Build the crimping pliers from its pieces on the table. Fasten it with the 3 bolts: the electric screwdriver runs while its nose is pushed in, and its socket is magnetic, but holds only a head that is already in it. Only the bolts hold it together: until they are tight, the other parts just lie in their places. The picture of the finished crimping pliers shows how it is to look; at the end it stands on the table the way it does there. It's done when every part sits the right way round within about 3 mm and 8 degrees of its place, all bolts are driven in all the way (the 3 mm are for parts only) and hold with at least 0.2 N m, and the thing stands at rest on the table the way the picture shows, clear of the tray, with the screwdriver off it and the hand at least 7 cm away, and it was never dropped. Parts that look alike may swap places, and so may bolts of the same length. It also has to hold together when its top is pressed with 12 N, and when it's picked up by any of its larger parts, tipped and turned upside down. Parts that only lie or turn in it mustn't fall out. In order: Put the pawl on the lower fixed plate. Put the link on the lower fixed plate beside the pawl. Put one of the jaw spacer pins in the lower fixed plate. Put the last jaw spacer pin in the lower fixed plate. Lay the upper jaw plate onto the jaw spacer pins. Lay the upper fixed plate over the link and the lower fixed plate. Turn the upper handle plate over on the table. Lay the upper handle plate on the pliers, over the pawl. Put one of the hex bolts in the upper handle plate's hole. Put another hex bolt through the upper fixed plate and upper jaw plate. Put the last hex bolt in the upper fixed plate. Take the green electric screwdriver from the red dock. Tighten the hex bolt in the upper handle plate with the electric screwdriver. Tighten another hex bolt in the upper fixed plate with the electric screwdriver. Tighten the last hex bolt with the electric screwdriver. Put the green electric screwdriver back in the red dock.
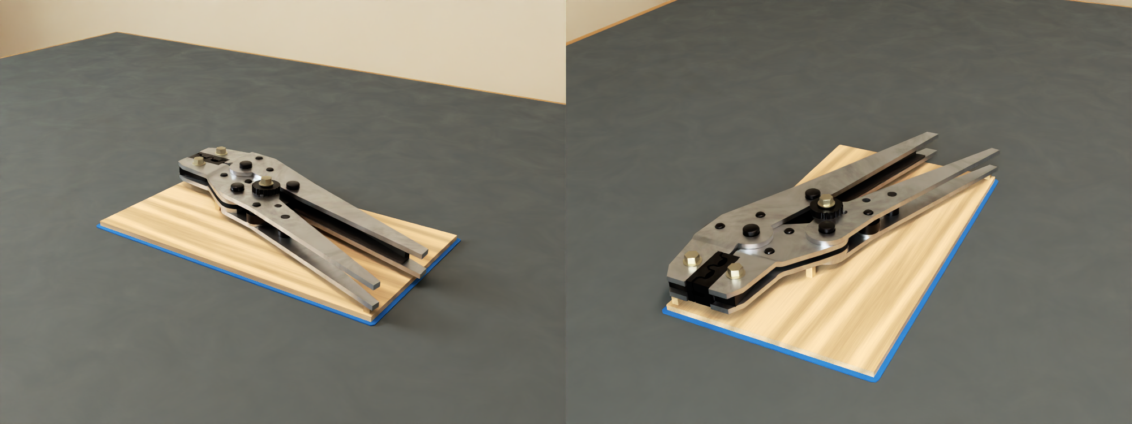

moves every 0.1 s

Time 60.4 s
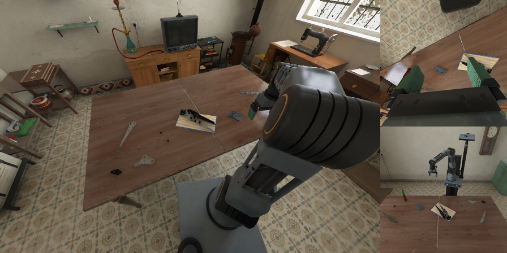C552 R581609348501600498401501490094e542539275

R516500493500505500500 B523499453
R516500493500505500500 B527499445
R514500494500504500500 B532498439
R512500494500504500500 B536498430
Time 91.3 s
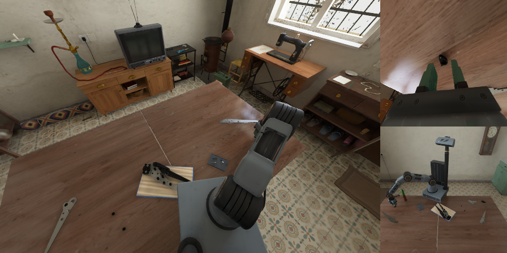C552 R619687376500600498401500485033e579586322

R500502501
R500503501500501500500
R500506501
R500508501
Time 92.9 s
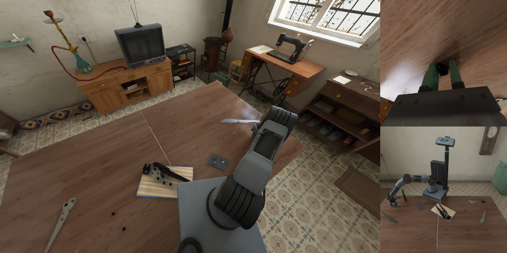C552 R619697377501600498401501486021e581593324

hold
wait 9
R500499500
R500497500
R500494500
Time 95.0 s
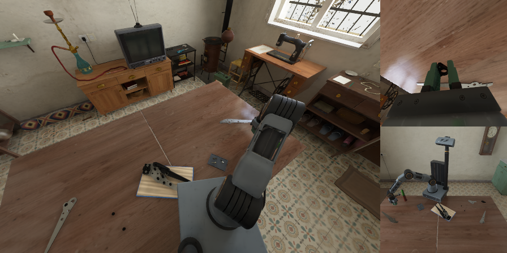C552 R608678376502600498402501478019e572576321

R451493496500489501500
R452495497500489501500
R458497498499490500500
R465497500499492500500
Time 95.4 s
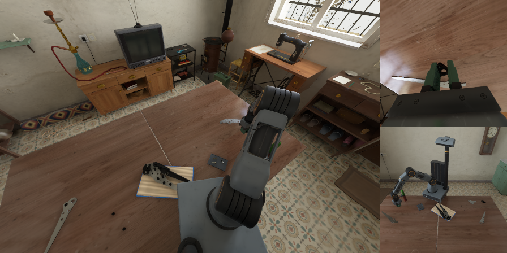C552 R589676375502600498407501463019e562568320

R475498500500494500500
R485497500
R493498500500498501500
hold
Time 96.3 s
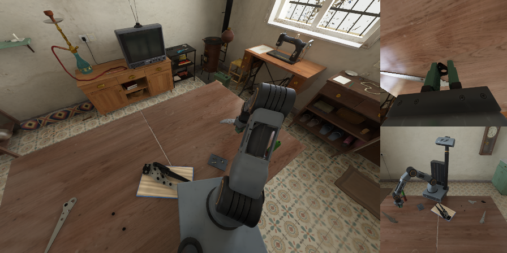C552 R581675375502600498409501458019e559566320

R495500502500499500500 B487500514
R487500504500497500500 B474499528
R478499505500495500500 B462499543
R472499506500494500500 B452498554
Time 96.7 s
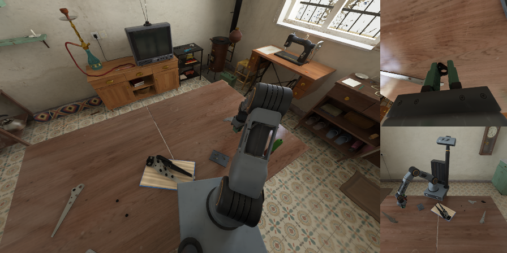C552 R576675377502600498411500454019e556566321

R473499506500494500500 B443497563
R476499504501495500500 B437496570
R480499503501496500500 B433495573
R487500503 B433495572
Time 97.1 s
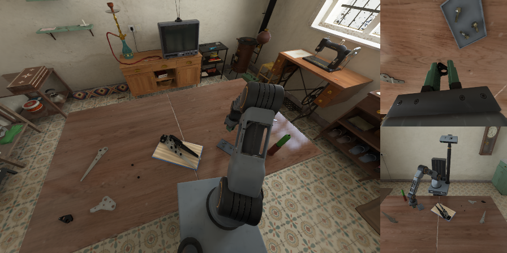C552 R566675379502600498415501448019e551565322

B436496568
R503501500 B440496563
R509500498500501501500 B449497555
R514500498499503500500 B458498545
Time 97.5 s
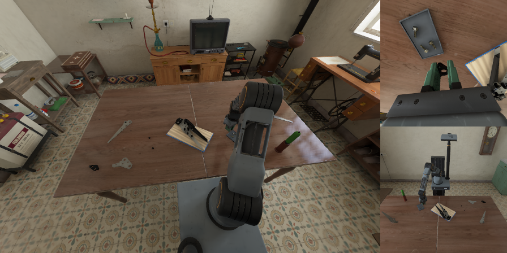C552 R565675380502600498415501447019e550565320

R521500497499504500500 B470499530
R526501496500505500500 B483499517
R528501494500506500500 B495499508
R522501495500505500500 B504500510
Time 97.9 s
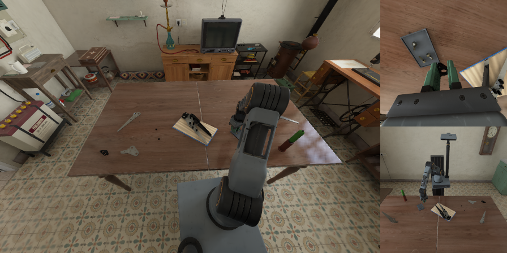C552 R576675377502600498411500454019e556566321

R509500498 B511500522
R492500503500498500500 B517500536
R480500507499495499500 B523501548
R476500508499494499500 B527501559
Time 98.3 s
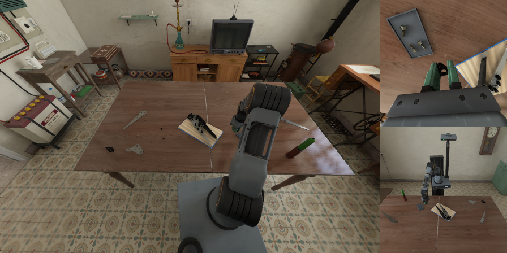C552 R575675378502600498412500453019e555566321

R477500507500495500500 B532502567
R480500505500496501500 B535502574
R483500504500496500500 B538503579
R486500503500497500500 B539503582
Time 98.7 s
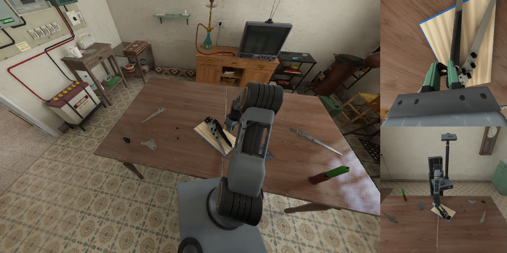C552 R566675380502600498415500447019e551566322

R490500502501498500500 B540503584
R494500501 B540503583
B539503581
R501499500 B537503576
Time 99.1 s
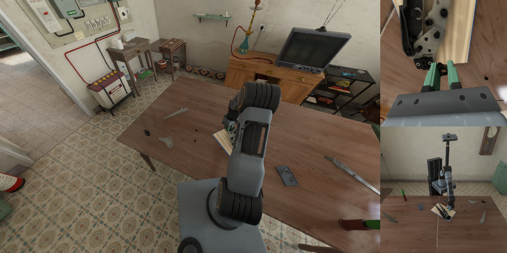C552 R563675380502600498416501445019e547565325

R506500499500501500500 B535503570
R510500498500502500500 B531502561
R514500496500503500500 B526502551
R517499495500504500500 B520501541
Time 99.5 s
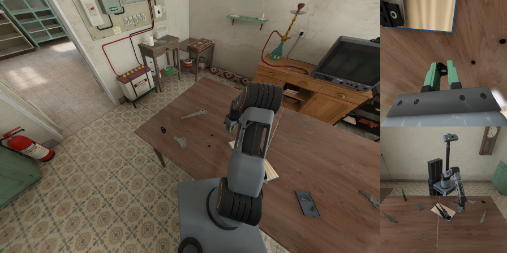C552 R567675379502600498415501448019e552565322

R520499494500505500500 B515501530
R522499494500505500500 B509501517
R524500493500505500500
R522500492500505500500
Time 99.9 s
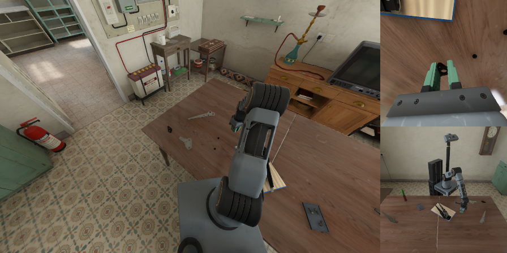C552 R576675377502600498411500454019e556565321

R517500493500504500500
R510500497
R504500499500501500500
hold
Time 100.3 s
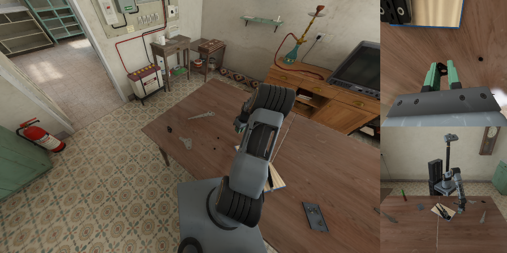C552 R581675376501600498410500457019e558566320

hold
hold
hold
hold
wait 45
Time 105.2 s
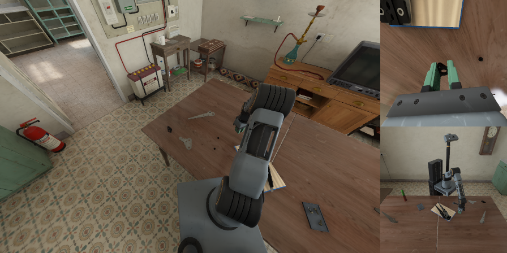C552 R581675375501600498409500458019e558566320

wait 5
R502500496500501500500
R504500491500502500500
R507500484500504500500
R509500477500506500500
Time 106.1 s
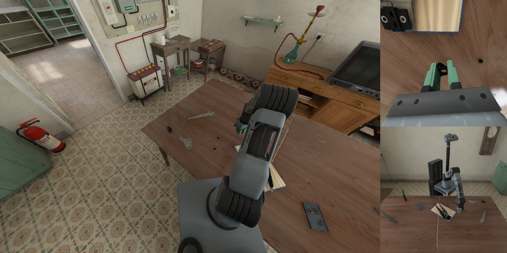C552 R582675372501600498408500460019e559564318

R513500468500508500500
R516501460500510500500
R519502454499511500500
R522503452499512500500
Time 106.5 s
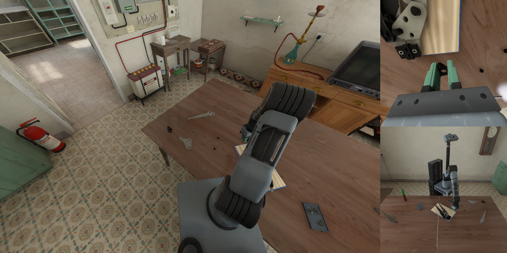C552 R589675356501600498404500473019e563559311

R523502451499512500500
R522502450499512499500
R519503455499511499500
R517505461499510500500
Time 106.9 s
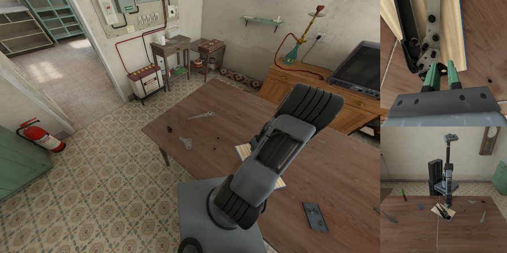C552 R597676336501600497401500490019e568556302

R514509469499508500500
R511512476500506500500
R505514485
R502513492500502499500
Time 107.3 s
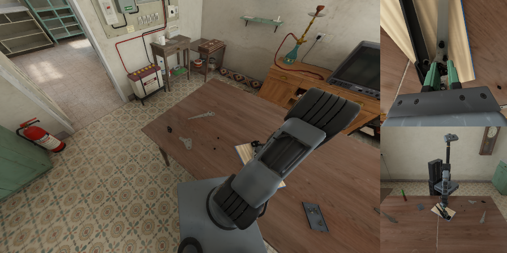C552 R602681326500600497400500499019e573557299

R501511497
R501508499
hold
R501501501
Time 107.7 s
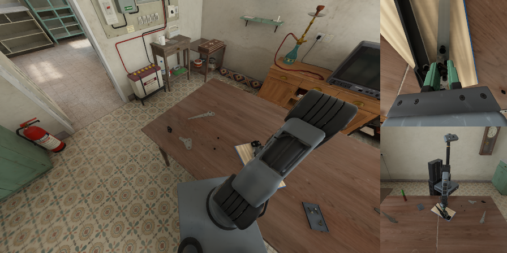C552 R602685325501600497400501499019e575559300

hold
hold
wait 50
R499501500
R498503500500499500500
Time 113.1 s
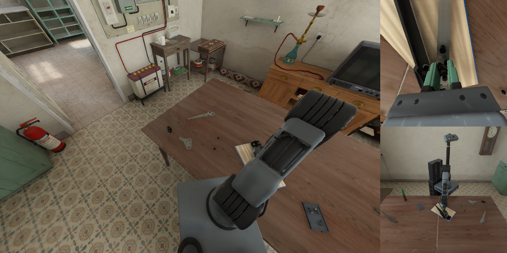C552 R602685325501600497400501499019e575559301

R497505501
R497505502501499500500
R498505502
R498505501
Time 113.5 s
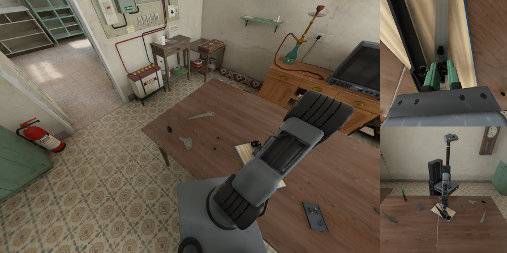C552 R601687326501600498400501498019e576560302

R499506501
R499505500
R500504500
R500502500
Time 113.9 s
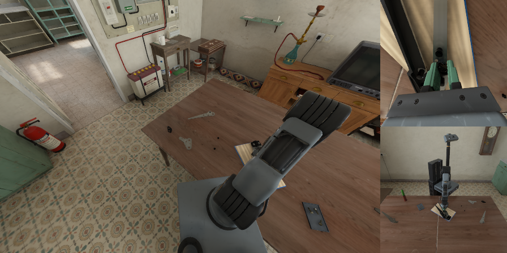C552 R601689326501600498400500498019e577562303

R500502501
hold
R500502500500499500500
R500503500
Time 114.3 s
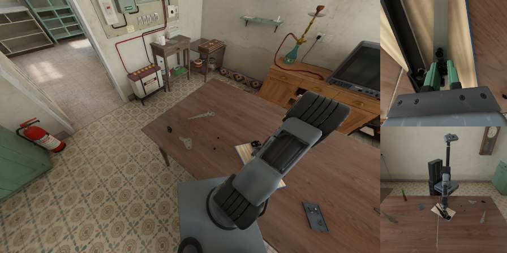C552 R601690326501600498400501497019e577562303

R500505500
R500505500
R500505500
R500504500
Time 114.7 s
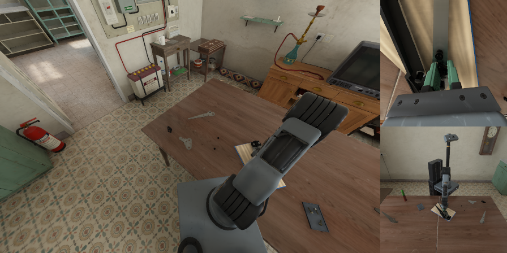C552 R601692326501600498400500497019e578564304

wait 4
R500500500500500500514
R500500500500500500506
hold
hold
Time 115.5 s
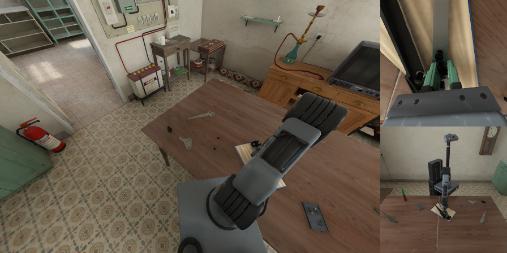C552 R601692326501600498400501497020e578564304

hold
hold
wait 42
R500498500
R500495500
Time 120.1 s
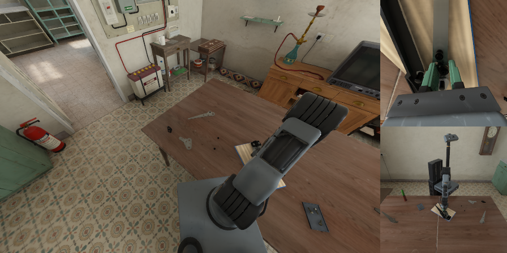C552 R601691326501600498400501497025e578564304

R499489500
R498484501
R496479503
R492477505500500500522
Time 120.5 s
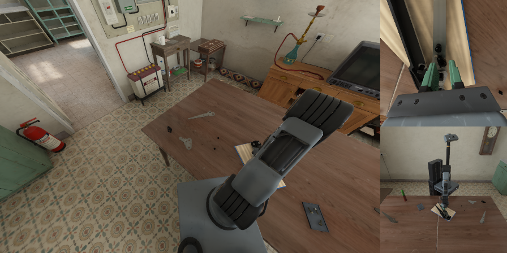C552 R600685326501600498400501497025e575559302

R484476508
R475480512500499500500
R466487517
R460494521500498501500
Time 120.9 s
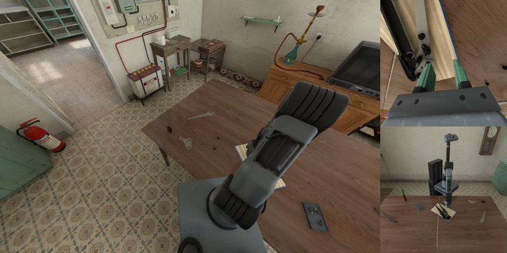C552 R590677331501600498400501496040e565553301

R456496523500498501500
R454497524500498501500
R451498524500498500500
R451499524500498500500
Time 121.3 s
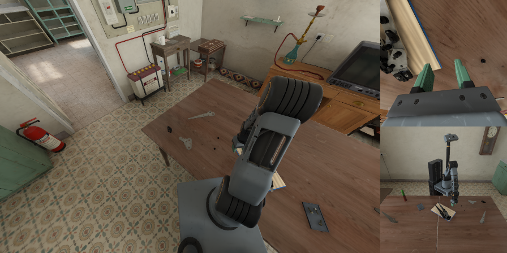C552 R569676342502600498400502493047e555552305

R450498523501498501500
R450499523501498501500
R451501523500498501500
R451503524500498501500
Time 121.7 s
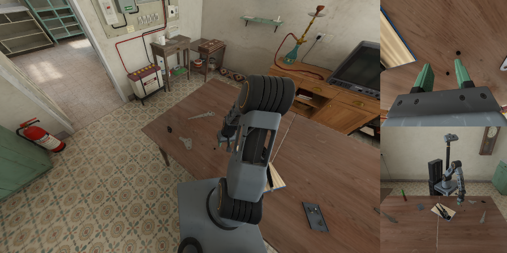C552 R549676352502600498400502490047e544552309

R451502526500498501500
R450502528
R450501528501498501500
R450501526501498501500
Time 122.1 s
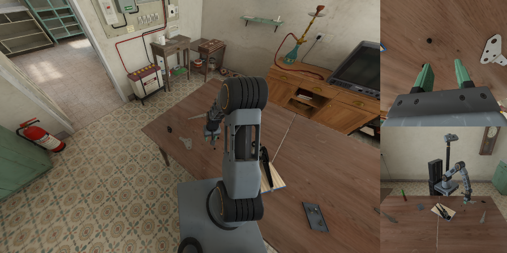C552 R529676363502600499401502488047e533556315

R450500524500498501500
R449501523500498500500
R450502524500498500500
R450502525500498501500
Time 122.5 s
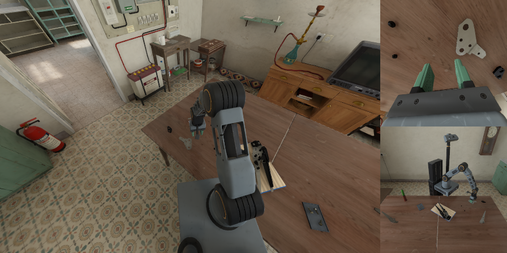C552 R508677373502600498401502485047e523561319

R452501523500498501500
R453500522501498501500
R453500522501498501500
R452500523500498501500
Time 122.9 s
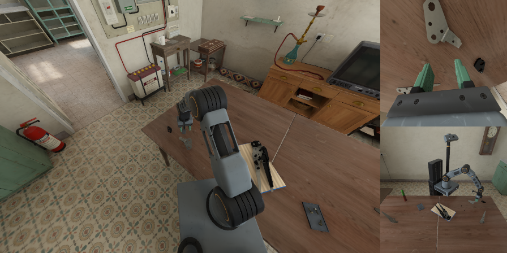C552 R488677382502600499402502483047e513569323

R451499523500498500500
R452500522500498500500
R457504519501498501500
R465509517
